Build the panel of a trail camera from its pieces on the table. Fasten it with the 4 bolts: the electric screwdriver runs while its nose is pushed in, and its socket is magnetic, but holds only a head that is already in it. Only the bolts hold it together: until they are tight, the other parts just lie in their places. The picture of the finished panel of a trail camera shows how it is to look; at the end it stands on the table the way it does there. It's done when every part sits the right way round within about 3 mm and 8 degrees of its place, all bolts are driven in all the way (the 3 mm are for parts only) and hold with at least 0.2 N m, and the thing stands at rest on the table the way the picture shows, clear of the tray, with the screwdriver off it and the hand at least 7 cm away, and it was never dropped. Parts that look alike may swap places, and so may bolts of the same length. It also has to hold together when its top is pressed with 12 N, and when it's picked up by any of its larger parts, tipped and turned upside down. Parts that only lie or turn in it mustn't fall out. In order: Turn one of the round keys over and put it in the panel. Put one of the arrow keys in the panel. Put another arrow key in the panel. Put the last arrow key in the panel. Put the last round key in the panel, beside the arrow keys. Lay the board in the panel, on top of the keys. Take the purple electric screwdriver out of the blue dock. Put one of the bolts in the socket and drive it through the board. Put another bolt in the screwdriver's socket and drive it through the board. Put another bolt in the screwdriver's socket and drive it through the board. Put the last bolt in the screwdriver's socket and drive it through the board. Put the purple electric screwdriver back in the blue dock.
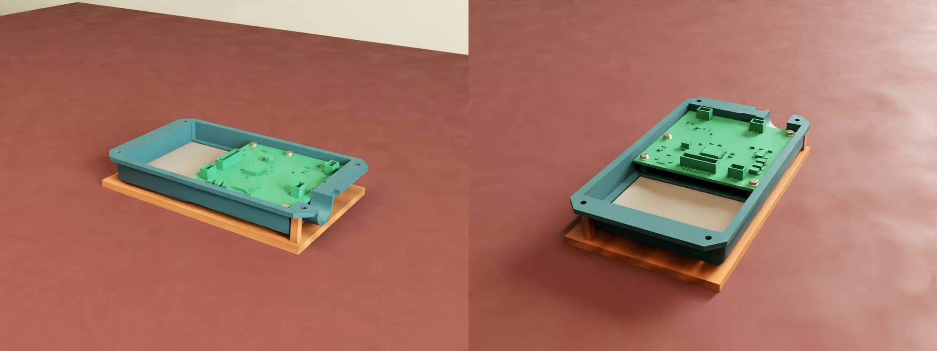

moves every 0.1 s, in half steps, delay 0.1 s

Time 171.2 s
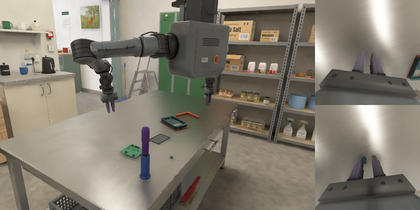C517 R628641722500600500567500575028e622526660 L427611560504599517588489546020e418515478

R493498495
R496500495
hold
R499500498
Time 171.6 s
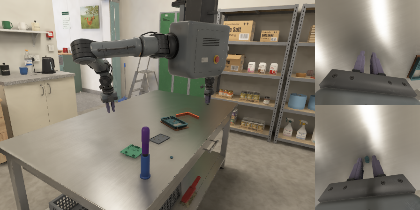C517 R627641721500600500567500575028e624525659 L427611560504599517588489546020e418515478

hold
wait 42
R500502500
R500506500
R500510500
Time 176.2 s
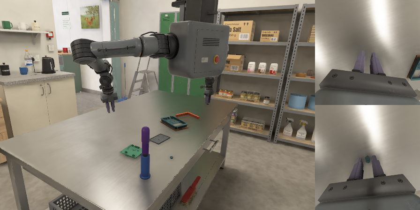C517 R627641721500600500567500575028e624525659 L427611560504599517588489546020e418515478

R500510500
R500508500
R500506500
hold
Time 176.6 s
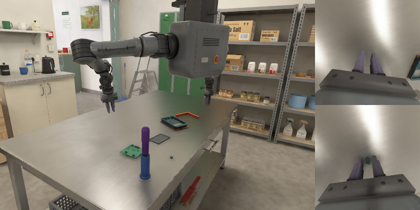C517 R627643721500600500567500575028e623527659 L427611560504599517588489546020e418515478

hold
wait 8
R500502500
R500504500
hold
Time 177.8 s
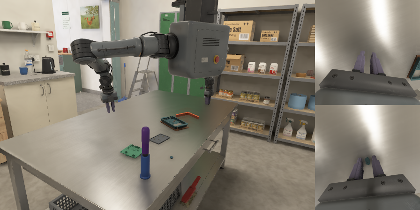C517 R627643721500600500567500575028e622527659 L427611560504599517588489546020e418515478

R500502500
hold
R500504500
hold
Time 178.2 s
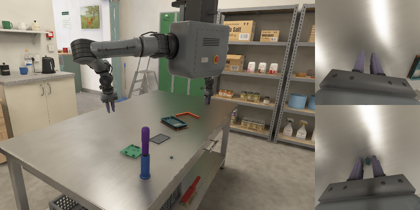C517 R627644721500600500567500575028e622528659 L427611560504599517588489546020e418515478

R500504500
hold
R502504499
R500500500
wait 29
R502498499
R502494499
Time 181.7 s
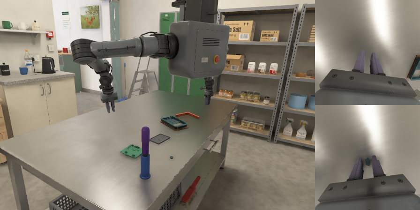C517 R627644721500600500567500575028e622528659 L427611560504599517588489546020e418515478

R500492500500500500497
hold
hold
R500500500500500500497
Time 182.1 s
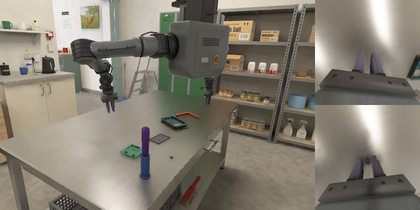C517 R627643721500600500567500575026e623527659 L427611560504599517588489546020e418515478

hold
R500500500500500500497
hold
R500500500500500500497
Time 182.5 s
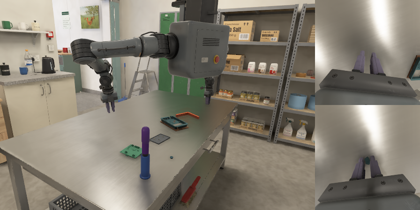C517 R627643721500600500567500575020e623527659 L427611560504599517588489546020e418515478

R500500500
R500500500500500500497
hold
R500500500500500500497
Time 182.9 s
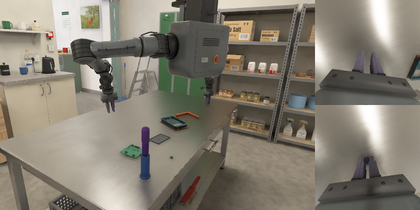C517 R627643721500600500567500575014e623527659 L427611560504599517588489546020e418515478

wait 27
R500494500
R499484498
R499468498
R498454496
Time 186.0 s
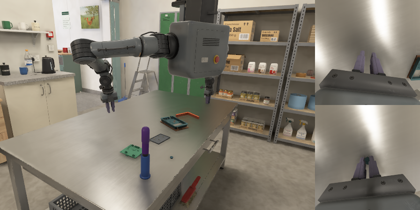C517 R627641720500600500567500575014e624525659 L427611560504599517588489546020e418515478

R489452487
R480456472500502500500
R466470452500504500500
R456486437497504499500
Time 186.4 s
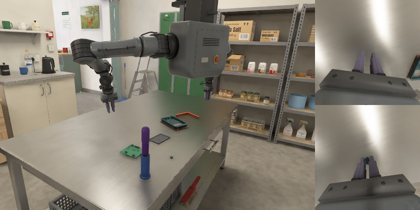C517 R623630716500600501567499574014e632517657 L427611560504599517588488546020e418515478

R447496428498506501500
R442500422500506500500
R441498420500506500500
R439498421498506501500
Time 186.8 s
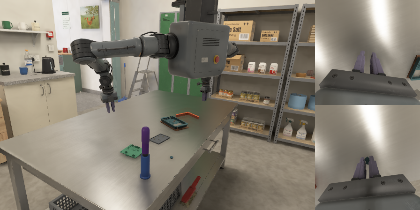C517 R612629699501600501570499571014e642513652 L427611560504599517588489546020e418515478

R438500419498506501500
R438500419
R440500418500504500500
R442500417500506500500
